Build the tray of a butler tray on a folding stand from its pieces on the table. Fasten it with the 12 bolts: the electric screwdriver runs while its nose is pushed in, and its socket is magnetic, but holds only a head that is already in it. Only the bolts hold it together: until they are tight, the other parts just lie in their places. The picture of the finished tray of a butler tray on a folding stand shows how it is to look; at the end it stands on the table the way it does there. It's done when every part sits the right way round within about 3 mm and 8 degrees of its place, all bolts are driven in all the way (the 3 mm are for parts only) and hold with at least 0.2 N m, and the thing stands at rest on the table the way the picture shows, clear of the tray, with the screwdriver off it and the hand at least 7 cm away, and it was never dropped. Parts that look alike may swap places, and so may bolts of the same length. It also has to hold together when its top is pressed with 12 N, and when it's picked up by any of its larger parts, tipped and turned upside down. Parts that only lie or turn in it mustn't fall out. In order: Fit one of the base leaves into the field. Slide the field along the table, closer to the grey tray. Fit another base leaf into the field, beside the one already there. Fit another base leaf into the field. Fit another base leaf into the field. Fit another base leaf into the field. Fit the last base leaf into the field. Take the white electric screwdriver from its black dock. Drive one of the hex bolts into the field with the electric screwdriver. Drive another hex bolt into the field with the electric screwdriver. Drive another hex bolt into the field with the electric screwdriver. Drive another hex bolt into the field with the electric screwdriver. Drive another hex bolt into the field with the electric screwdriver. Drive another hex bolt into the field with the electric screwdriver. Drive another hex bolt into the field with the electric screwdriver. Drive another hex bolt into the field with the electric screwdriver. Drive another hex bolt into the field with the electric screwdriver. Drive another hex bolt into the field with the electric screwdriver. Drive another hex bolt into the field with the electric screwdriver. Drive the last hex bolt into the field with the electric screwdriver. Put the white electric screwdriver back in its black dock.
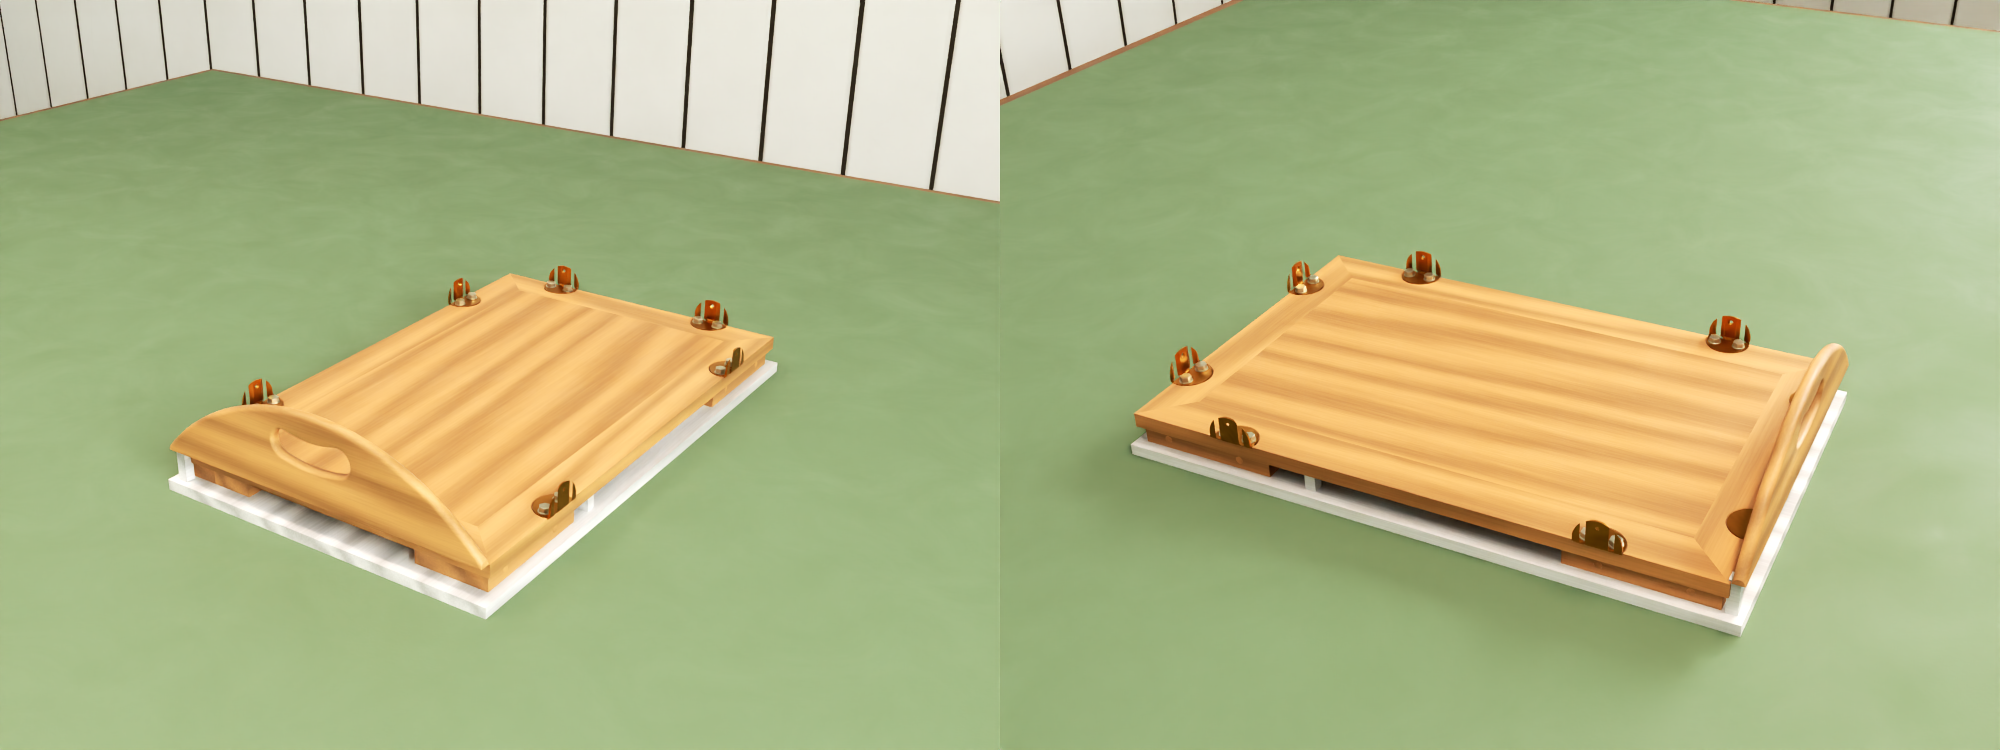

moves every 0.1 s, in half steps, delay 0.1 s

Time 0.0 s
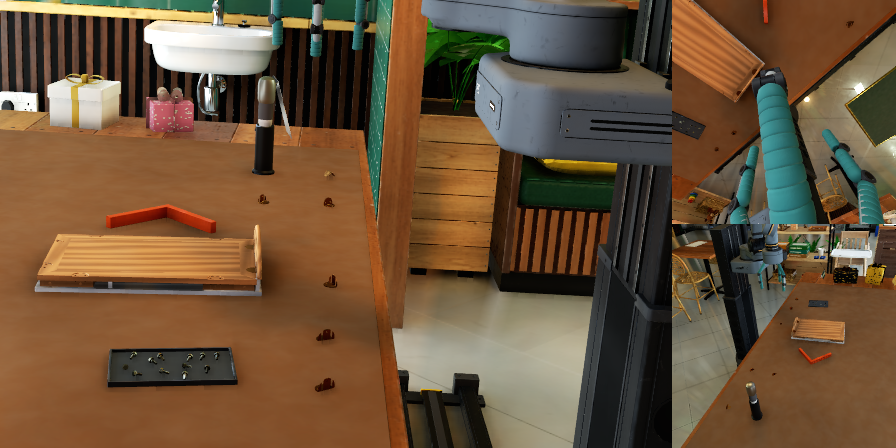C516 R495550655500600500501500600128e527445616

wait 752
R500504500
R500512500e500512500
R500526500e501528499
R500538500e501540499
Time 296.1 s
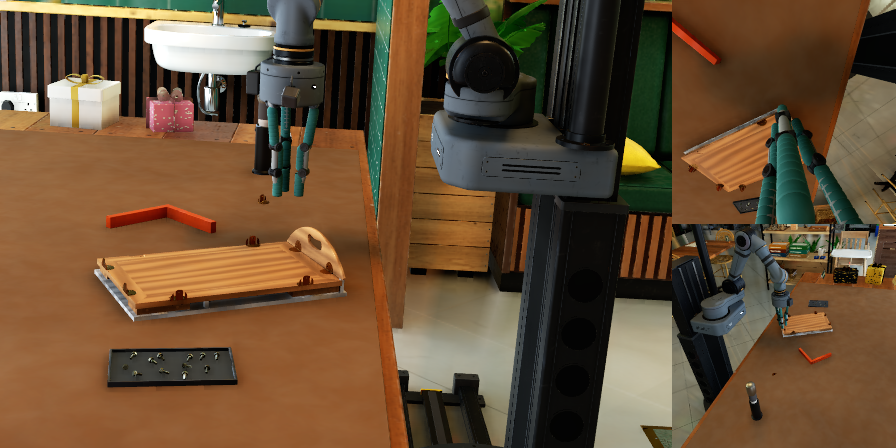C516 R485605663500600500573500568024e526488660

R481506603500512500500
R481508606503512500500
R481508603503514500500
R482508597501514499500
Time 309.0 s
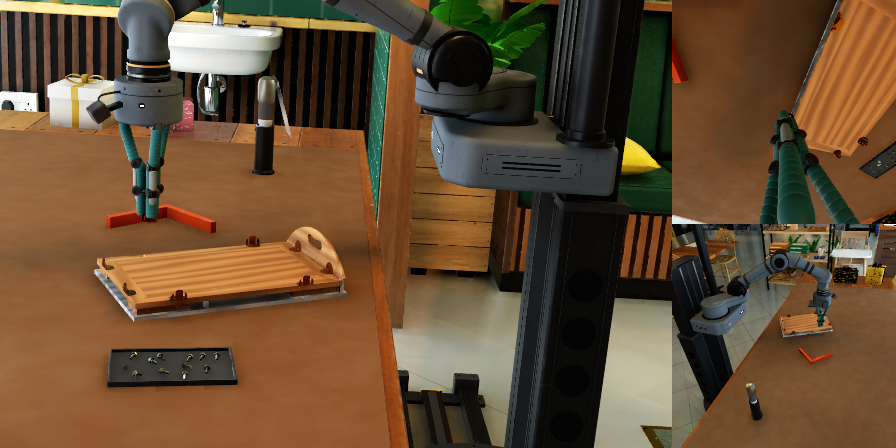C516 R434611636501600501600499496005e487515649

R487498471499502501500
R492498488
hold
hold
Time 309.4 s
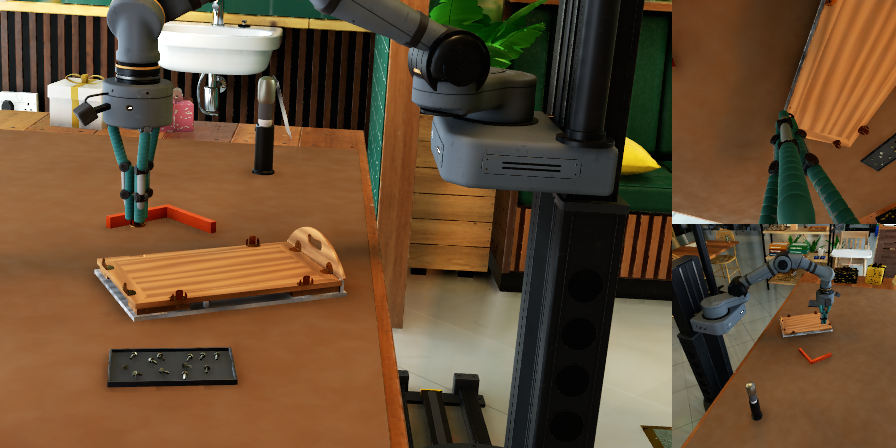C516 R431611630500600501600500494005e485518646

hold
hold
hold
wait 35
R499506499
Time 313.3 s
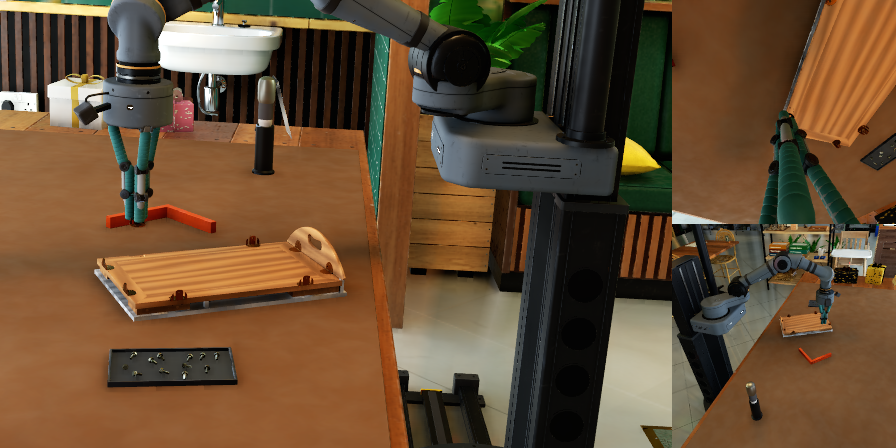C516 R431611630500600500600500494005e485518646

R499514499
R496524498
R497532500500502500500
R499536499
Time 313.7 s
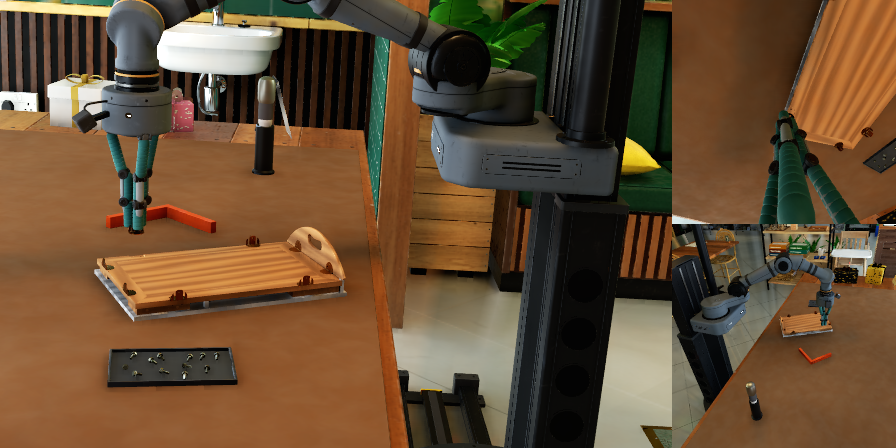C516 R431615630500600501600500494005e484520646

R500536500
R500530500
R500520500
R499512499
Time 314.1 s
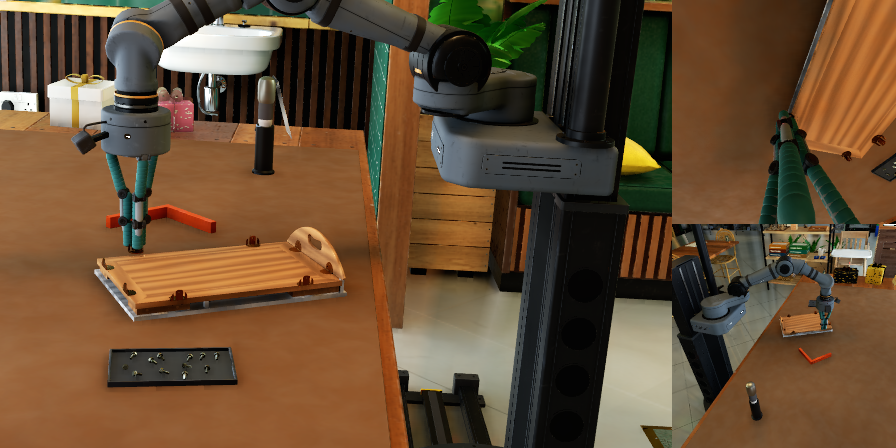C516 R431622630500600501600500493005e483524645

hold
R497504500
hold
R499504499
